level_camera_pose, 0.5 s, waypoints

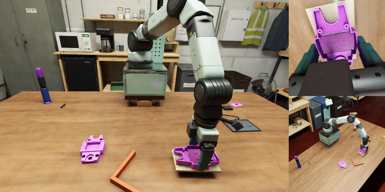R 189 365 357, 1 100 0, 1 0 100, 84. Camera 1187, 1 41 91, 100 -3 0
R547591339501600500501500600084

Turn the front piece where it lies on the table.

R547594339501600501501499600077
